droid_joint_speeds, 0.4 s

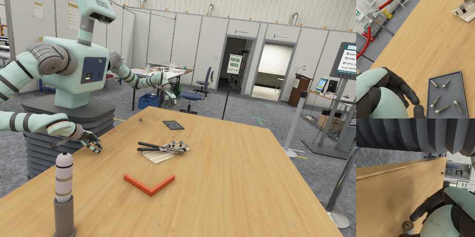R joints -25 42 0 134 95 -59 -98, 291 -231 13, 69 16 -71, -24 97 0, 14, tips 13 21 104, 13 58 106, 5 37 62. L joints 19 57 -5 124 77 -92 51, 463 300 112, 0 0 -100, -97 25 0, 0, tips 15 -32 90, 15 -47 91, 6 -37 62. Torso joints 205. Base. Camera 739 -944 449, -16 94 -30, 97 21 14

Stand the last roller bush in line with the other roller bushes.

[-0.01, -0.01, 0.00, -0.01, 0.00, 0.00, -0.02, 0.83, 0.000, 0.000, 0.000, 0.000, 0.000, 0.000, 0.000, 0.000, 0.000, 0.00, 0.00, 0.00, 0.00, 0.00, 0.00, 0.00, 1.00, 0.000, 0.000, 0.000, 0.000, 0.000, 0.000, 0.000, 0.000, 0.000, 0.000, 0.000, 0.000, 0.000]
